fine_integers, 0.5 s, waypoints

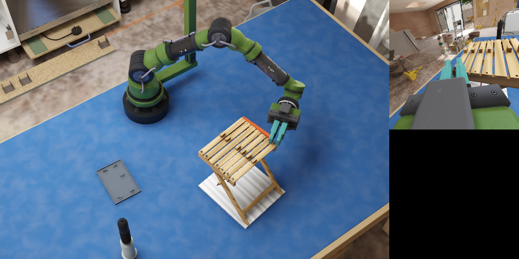R 488 177 220, 56 -83 1, -83 -56 -4, 12. Camera 1139 -574 1605, -48 33 -81, 57 82 0
48827,17683,22023,16111,-8992,16687,1209

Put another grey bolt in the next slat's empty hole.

47399,17140,24827,16609,-9760,15637,1209
